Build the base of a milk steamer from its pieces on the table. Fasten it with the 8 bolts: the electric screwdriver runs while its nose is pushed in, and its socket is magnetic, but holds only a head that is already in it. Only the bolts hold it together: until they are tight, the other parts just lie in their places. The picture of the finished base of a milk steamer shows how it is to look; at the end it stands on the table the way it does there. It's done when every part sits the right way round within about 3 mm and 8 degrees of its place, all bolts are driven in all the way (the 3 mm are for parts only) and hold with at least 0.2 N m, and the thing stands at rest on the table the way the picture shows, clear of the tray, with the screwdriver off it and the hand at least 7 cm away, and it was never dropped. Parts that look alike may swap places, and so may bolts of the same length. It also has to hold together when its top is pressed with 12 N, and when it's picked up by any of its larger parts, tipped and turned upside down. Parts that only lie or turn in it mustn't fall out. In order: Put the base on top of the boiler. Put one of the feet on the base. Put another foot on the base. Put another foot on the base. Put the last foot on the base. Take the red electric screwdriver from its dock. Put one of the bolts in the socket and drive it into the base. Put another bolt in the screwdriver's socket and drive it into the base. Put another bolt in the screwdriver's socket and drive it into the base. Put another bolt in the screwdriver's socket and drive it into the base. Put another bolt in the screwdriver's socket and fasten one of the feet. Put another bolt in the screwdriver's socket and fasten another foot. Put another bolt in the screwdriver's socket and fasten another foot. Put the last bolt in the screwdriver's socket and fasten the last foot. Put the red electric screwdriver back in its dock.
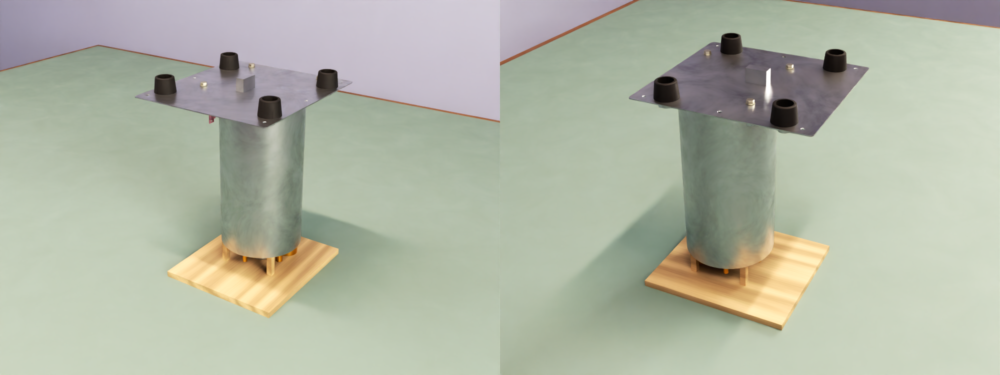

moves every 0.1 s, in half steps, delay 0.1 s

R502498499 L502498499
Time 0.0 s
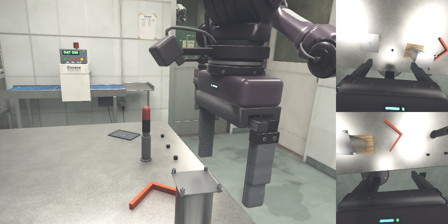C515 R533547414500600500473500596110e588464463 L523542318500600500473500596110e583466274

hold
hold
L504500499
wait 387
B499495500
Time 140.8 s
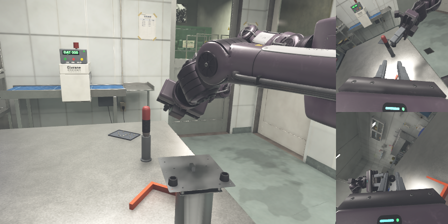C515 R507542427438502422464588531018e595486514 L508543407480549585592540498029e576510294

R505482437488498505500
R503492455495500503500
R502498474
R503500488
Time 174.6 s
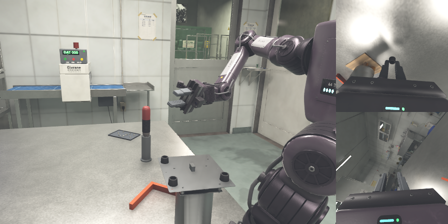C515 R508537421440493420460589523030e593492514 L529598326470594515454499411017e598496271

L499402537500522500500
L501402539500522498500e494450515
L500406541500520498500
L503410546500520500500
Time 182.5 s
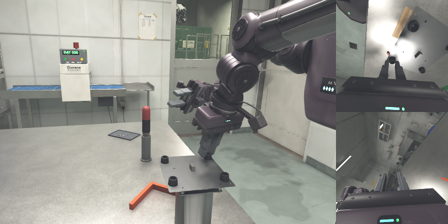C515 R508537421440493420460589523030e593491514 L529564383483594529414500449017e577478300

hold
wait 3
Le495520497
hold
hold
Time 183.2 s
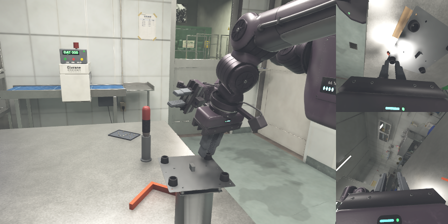C515 R508537421440493420460589523030e593491514 L529564383483594529414500449017e576480300

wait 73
L502498499500500500515
L502498499500500500512
hold
hold
hold
hold
hold
hold
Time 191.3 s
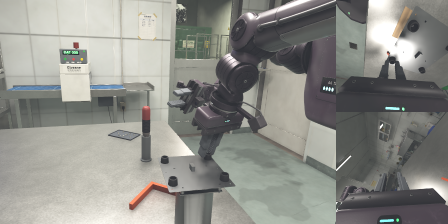C515 R508537421440493420460589523030e593491514 L529564383483594528414500449017e576480299

hold
L502496499
L504492499
L502484499
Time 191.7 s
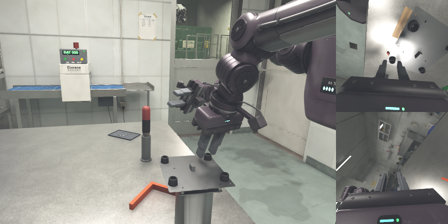C515 R508537421440494420460589523030e593491514 L529564383483594528414500449029e576480299

L502476499
L502470499
L502468499
L502474499
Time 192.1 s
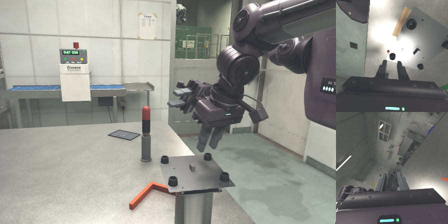C515 R508537421440493420460589523030e593491514 L529559383483594529414500449029e577478299

L502484499
L502490500
hold
hold
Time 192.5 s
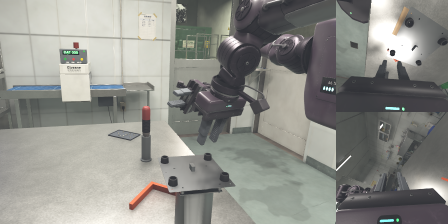C515 R508537421440493420460589523030e593491514 L529556383483594529414500449029e578476299

hold
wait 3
R502490499 L502490499
R502474499e496478499 L502474499e500476502
R504458499e494460501 L503458497e498456501
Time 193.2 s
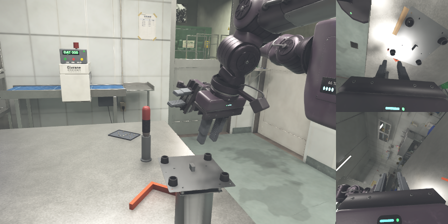C515 R508537421440494420461589523030e593491514 L529555383483594528414500449029e578476299

R505452497e494456501 L505452497e496450501
R503454497e496460501 L504456499e496456501
R502464499 L502466499e496466501
R502480500 L502482499
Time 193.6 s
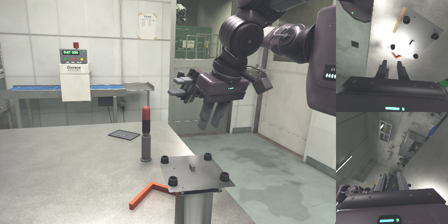C515 R508528421440493420460589523030e592481514 L529546383483594528414500449029e578466299

R502494499
hold
hold
hold
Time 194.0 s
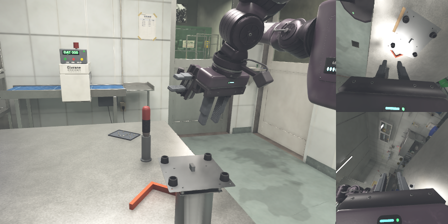C515 R508525421440494420461589523030e592479514 L529543383483594528414500449029e578464299

hold
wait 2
B500497500
B500492500
B500486500
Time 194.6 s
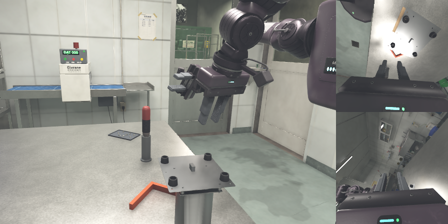C515 R508525421440494420460589523030e592479514 L529543383483594529414500449029e578464300

B500481500
B500476500
B500471500
B500466500
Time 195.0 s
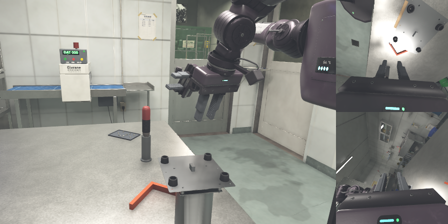C515 R506525429440494420460589523030e590479522 L527543391483594529414500449029e576464307

B499462500
B499458500
B500454500
B500451500
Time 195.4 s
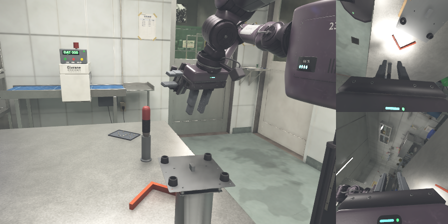C515 R501525445440494420460589523030e586479538 L523543407483594529414500449029e572464323

B500448500
B499446500
B499443500
B499442500
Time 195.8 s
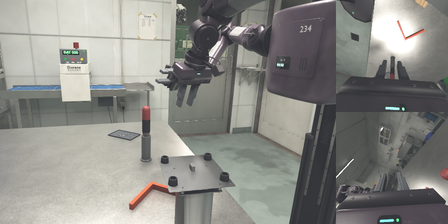C515 R495525467440494420461589523030e580479560 L516543429483594529414500449029e566464345

B500440500
B500440500
B500440500
B500440500
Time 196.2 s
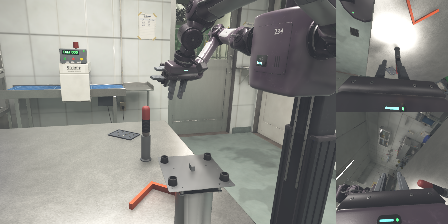C515 R489525492440493420460589523030e573479585 L510543454483594528414500449029e559464370

B500441501
B499442501
B499443500
B500445500
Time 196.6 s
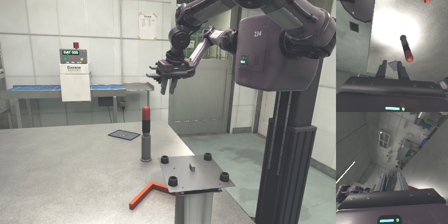C515 R481525517440493420460589523030e566479610 L503543479483594528414500449029e552464395

B500449500
B499452500
B499455500
B500459500
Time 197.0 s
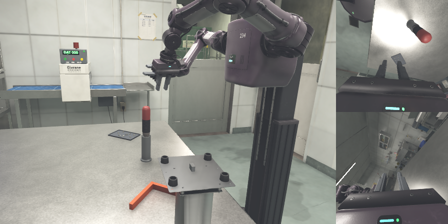C515 R475525540440494420461589523030e560479632 L496543502483594528414500449029e546464418

B500463500
B500467500
B500472500
B500477500
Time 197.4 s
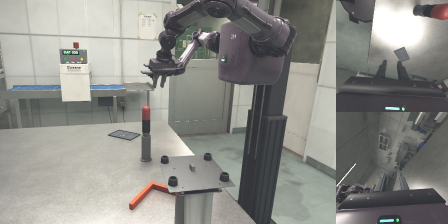C515 R471525556440493420460589522030e555479648 L492543518483594528414500449029e542464434

B500482500
B500487500
B499492500
hold
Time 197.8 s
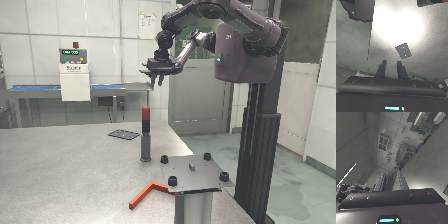C515 R469525564440493420460589522030e553479657 L490543526483594528414500449029e539464442

hold
hold
hold
hold
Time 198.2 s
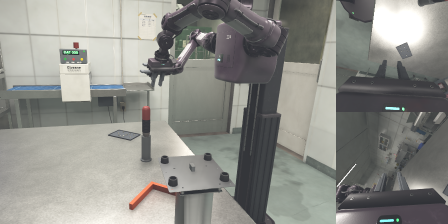C515 R469525564440494420460589523030e553479657 L490543526483594529414500449029e539464442

hold
hold
hold
hold
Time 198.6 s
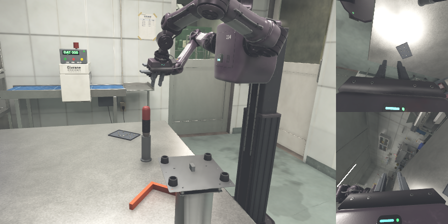C515 R469525565440493420460589522030e553479657 L490543527483594528414500449029e539464443

hold
hold
hold
hold
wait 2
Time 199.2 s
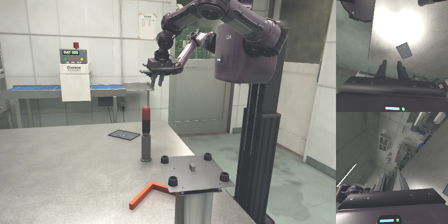C515 R469525565440493420460589523030e553479657 L490543526483594528414500449029e539464443

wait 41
L504498493502496499500
L504498484505488495500
L506498468509474490500
L506498450514460485500
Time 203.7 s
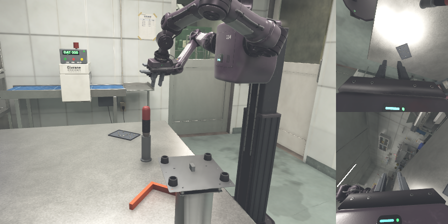C515 R469525565440493420460589523030e553479657 L490543524483594530418504443029e540464441

L507500438519452482500
L508500434519448480500
L508498434519446480500
L508496436519446480526
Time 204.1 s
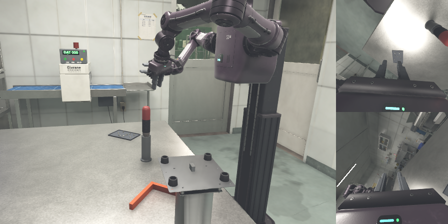C515 R469525564440494420460589523030e553479657 L491543511484592536446523419029e547470428

L509496436518448478500
L510496434518448476500
L509498432518448476500
L506496434518448476500e550516465
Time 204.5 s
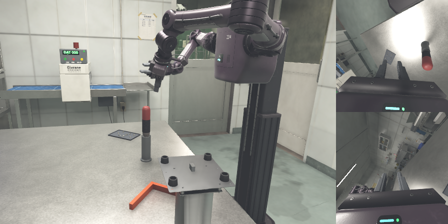C515 R469525565440493420460589523030e553478657 L493542497483589543488541410036e558477417

L506498434518448476500
L506498435518448476500
L506498435518448476500
L506498434518448476500
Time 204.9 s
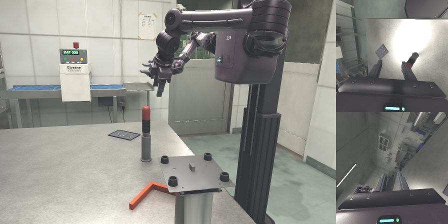C515 R469525565440494420460589523030e553479657 L493542482481585549532552421055e569481409

L507498432519450474500
L505500431519450474500
L503506437519448474500
L505512446519448474500e533508490
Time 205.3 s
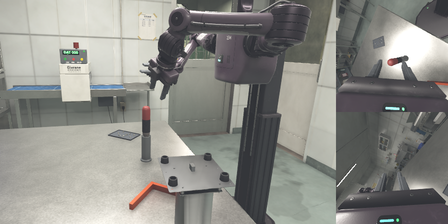C515 R469525564440494420460589523030e553479657 L494542467478582553568552449055e579485405

L504526460519450472500
L502546476521450472500
L503560486521450474500
L504564491519450474500
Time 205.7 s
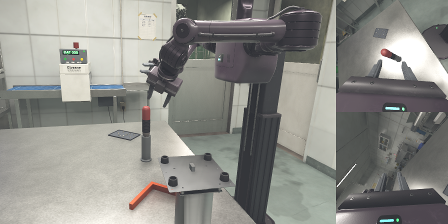C515 R469525564440494420460589523030e553479657 L494550460474579556591539488055e586488403

L506566491519450472500
L504566491521450472500
L501566494521452474500
L500566498519454474500
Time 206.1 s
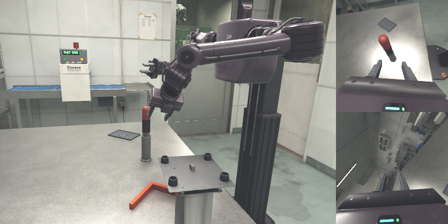C515 R469525564440494420460589523030e553478657 L495565458468576557594518528055e589494403

L494556507515460479500
L484542523512472486500
L477526535506484491500
L473516541e456508510
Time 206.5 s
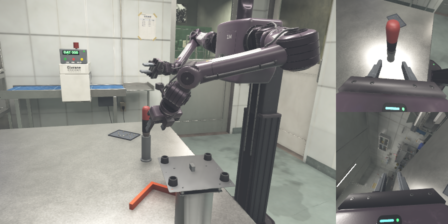C515 R469525564440494420460589523030e553479657 L492576461465574557585500553055e588499403

L477506535
L486500523
L495498511
L501498502
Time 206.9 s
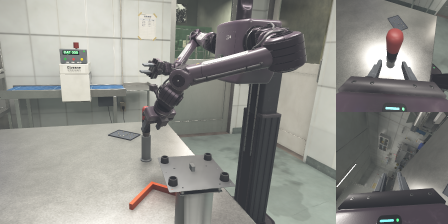C515 R469525565440494420460589523030e553479657 L488578467465575556584499554055e581501405

hold
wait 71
L502498500
L500498502
L497498505
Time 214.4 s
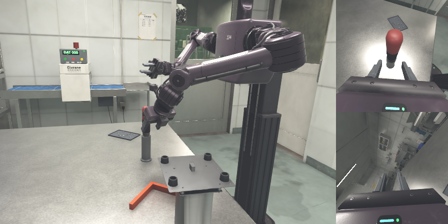C515 R469525564440494420460589523030e553479657 L488578468464575556584500554055e581501405

L496498507
L496498507
L496498507
L496498507
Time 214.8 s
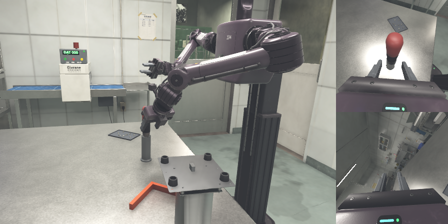C515 R469525564440494420460589523030e553479657 L486578469464575556584500554055e579501406

L496498509501500502500
L496498509
L496498509500500500500
L496498509
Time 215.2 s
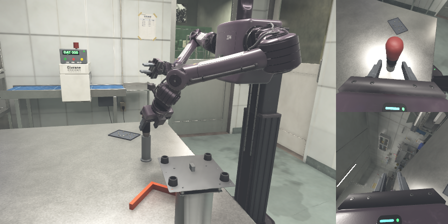C515 R469525564440494420460589523030e553479657 L485577471464574557584500554055e578502406

L496498509
L496500509
L498500510
L498498510
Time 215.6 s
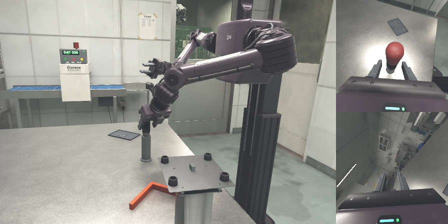C515 R469525564440494420460589523030e553479657 L484577473464574557584500554055e576502407

L496498507
L496498507
L498498508
hold
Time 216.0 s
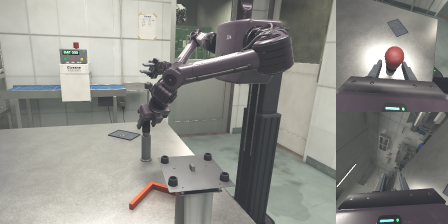C515 R469525564440494420460589523030e553479657 L482577475464574557584500554055e574503408

L500500502
L500498500500500500460
L502498499500500500460
L502498499500500500460
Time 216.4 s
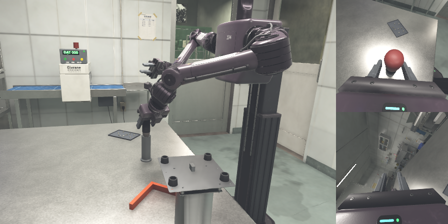C515 R469525564440494420460589523030e553479657 L482578476464574557584500554055e573503408

hold
L502500500500500500461
hold
hold
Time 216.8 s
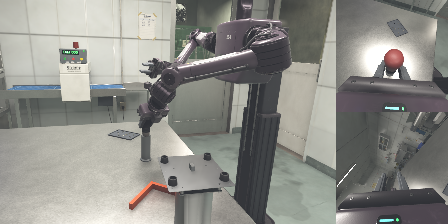C515 R469525564440494420460589523030e553479657 L482577476464574557584500554034e573503408

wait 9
Le522596520
hold
hold
hold
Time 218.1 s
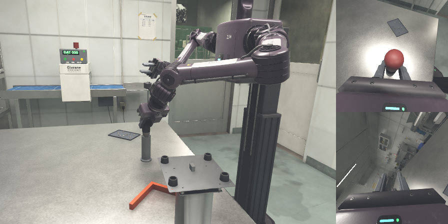C515 R469525564440494420460589523030e553478657 L482577476465575556584500553034e575513410

hold
hold
hold
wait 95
R497500495504496501500 L502496500
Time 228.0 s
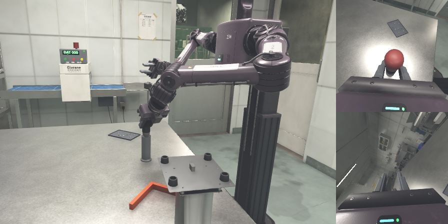C515 R469525564440494420460589523030e553478657 L482577476464574557584500554034e576515410

R489504487509492504500 L502492500
R478510474520482511500 L502476500
R466518463532472514500 L502454500
R457522458537466517500 L502434499
